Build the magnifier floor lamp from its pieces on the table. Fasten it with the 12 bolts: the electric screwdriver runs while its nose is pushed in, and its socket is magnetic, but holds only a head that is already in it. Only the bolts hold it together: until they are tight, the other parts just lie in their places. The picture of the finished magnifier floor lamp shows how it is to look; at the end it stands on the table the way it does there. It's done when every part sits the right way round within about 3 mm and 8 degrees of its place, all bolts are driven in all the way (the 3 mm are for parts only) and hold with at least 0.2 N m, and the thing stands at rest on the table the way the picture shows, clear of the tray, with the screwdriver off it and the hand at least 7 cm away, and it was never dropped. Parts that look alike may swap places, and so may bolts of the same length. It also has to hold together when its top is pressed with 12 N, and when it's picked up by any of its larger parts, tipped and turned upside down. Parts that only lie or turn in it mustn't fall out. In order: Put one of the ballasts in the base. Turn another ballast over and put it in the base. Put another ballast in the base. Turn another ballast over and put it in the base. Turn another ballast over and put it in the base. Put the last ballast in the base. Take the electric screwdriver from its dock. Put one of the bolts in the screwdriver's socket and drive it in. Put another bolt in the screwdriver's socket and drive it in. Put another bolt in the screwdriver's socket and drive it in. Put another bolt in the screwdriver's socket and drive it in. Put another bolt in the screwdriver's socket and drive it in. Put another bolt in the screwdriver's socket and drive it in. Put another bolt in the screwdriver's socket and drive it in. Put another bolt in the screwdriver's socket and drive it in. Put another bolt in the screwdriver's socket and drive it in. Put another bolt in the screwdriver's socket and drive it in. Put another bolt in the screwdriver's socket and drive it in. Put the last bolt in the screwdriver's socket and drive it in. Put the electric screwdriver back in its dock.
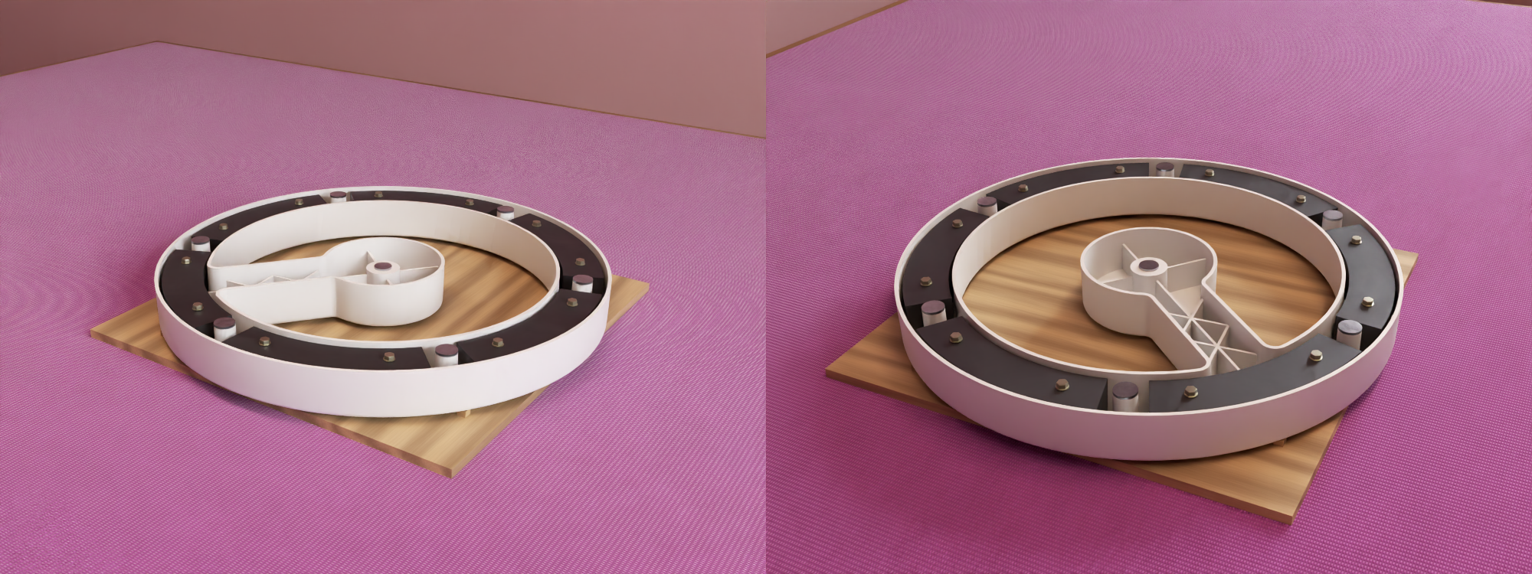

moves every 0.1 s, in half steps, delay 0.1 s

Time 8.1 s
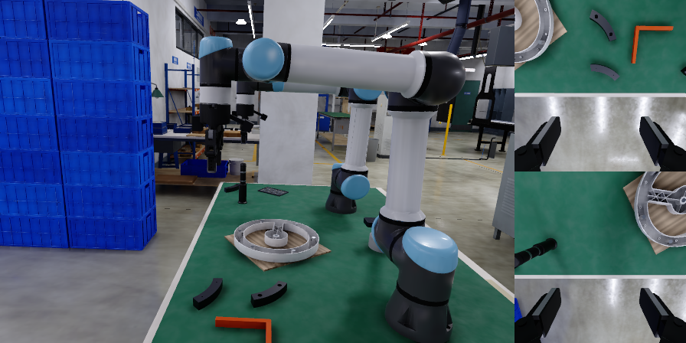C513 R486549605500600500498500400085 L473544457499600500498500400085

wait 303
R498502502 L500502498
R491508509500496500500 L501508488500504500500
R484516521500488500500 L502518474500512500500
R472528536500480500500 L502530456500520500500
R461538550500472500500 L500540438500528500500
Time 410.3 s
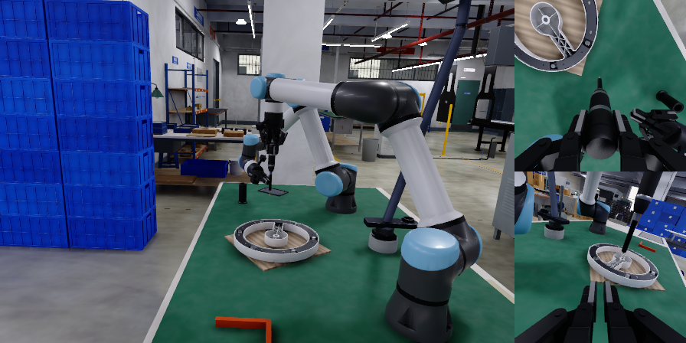C513 R513598633544519412418468452008 L517556585500600503424498565029

R507506595512452547500 L532512393
R509508595512452547500 L536512393
R509512593511452549500 L536512393
R507516591513452550500 L532510395
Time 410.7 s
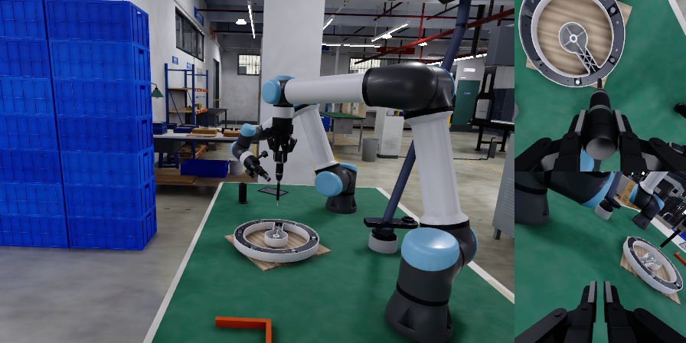C513 R515599653559544433454450427008 L525559561499600503424497565029

R507518591514452548500 L526510398
R509520591514452548500 L524512400
R509520595513452550500 L524514400
R509522595513454550500 L526512400
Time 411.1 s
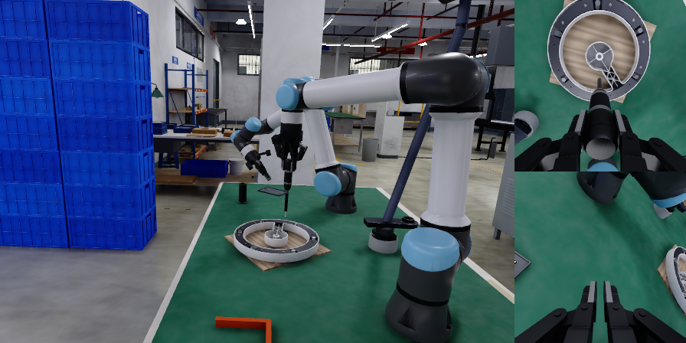C513 R517604673557570458501448414008 L530562539499600503424497565029

R509526593513454550500 L528510400
R507530589513452550500 L528512402
R507532589515452550500 L527516404
R506534587515452550500 L524522416
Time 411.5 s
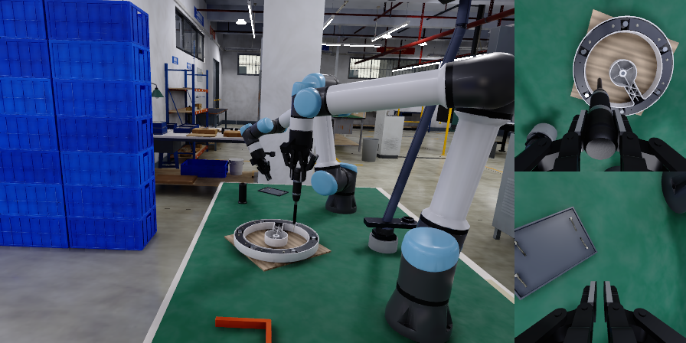C513 R519610693538590481545463419008 L536566518499600504424497565029

R504536581515454550500 L518528435
R503540571514456548500 L510530457
R503542557512462541500 L504526478
R502540538511470533500 L501516492
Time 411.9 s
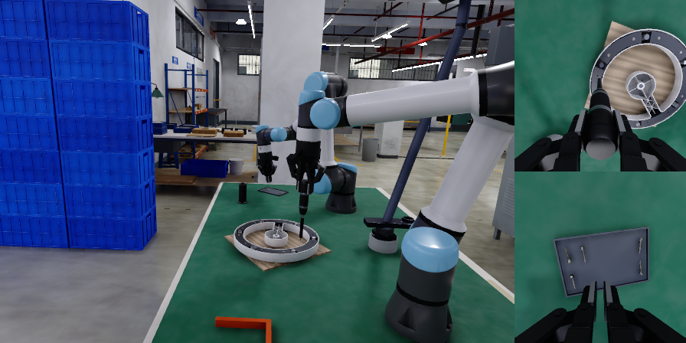C513 R520618709510599496576490436008 L539573507499600503424498565029

R500532520508480523500 L500506498
R499522506505490513500 L500500500
R500512500
hold
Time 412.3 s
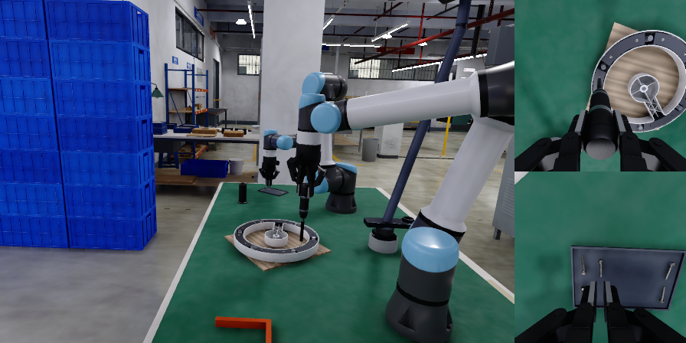C513 R520623711500600500583500444008 L539574507499600502424498565029

R500502500
hold
hold
hold
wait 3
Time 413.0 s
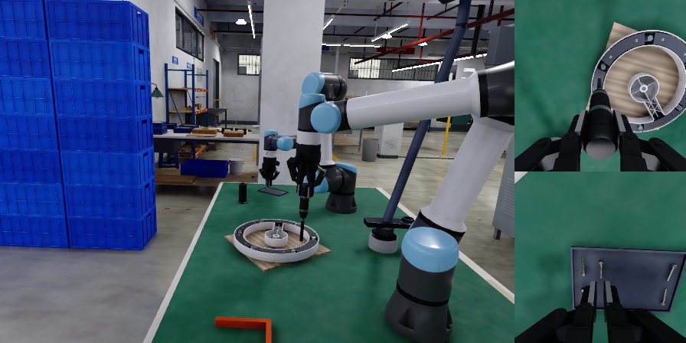C513 R520623711500600500583500444008 L539574507499600502424498565029

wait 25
R502502500 L500502502
R504504502500498500500 L502504502
R504508504 L504506502
R504508504498498500500 L504506500
R506510505 L502506500
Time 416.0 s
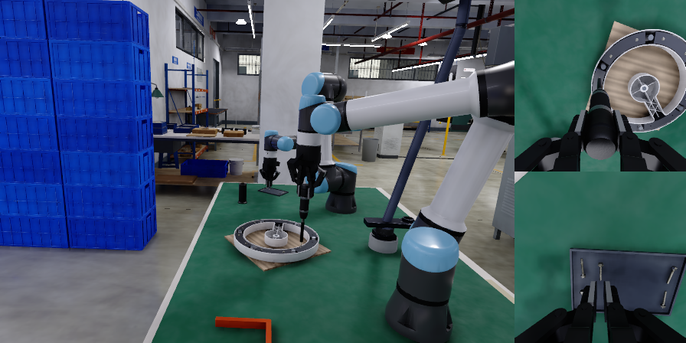C513 R520624712500600500583500444008 L539575507499600502424498565029

R506510505 L500506500
R504510504 L500506500
R504508504 L500506500
R502510502 L500504500
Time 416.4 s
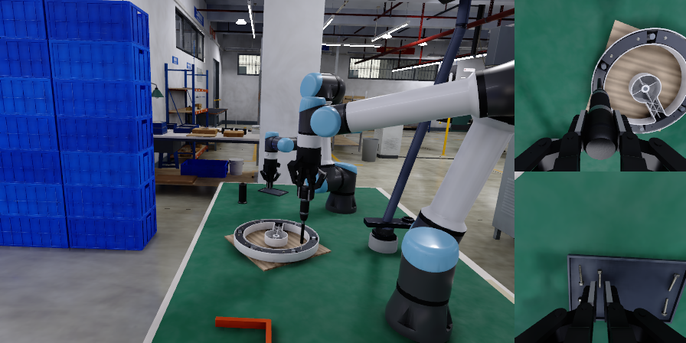C513 R521627713500600499583500445008 L540576507500600502424498565029

R500510500 L500502500
R500508500
R500506500
hold
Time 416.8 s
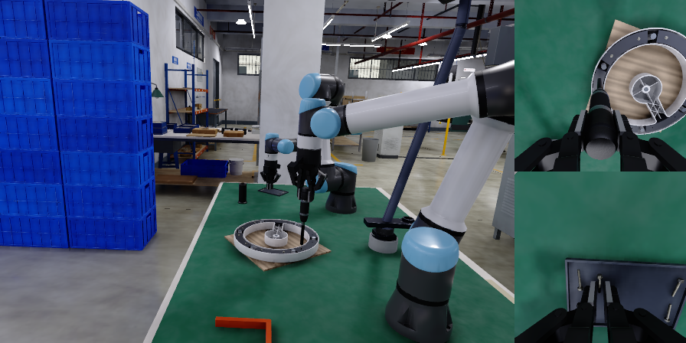C513 R521628713500600499583500445008 L540577507499600502424498565029

R500502500
hold
hold
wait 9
R500500500500500500492
